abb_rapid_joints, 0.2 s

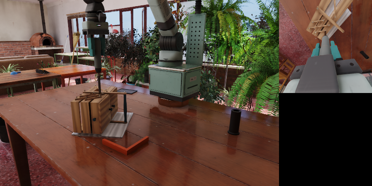R joints -9 35 -12 79 7 68 92, 547 -21 1105, -1 0 -100, -99 12 1, 35. Camera 1039 683 1165, -70 -66 -27, -69 73 -1
MoveAbsJ [-8.8,34.8,-12.4,78.9,7.4,67.9,92.2], vmax, fine, tool0;
g_MoveTo 34.6;

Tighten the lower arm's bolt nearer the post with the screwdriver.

MoveAbsJ [-8.9,35.3,-12.4,78.5,7.5,67.6,92.3], vmax, fine, tool0;
g_MoveTo 0.0;
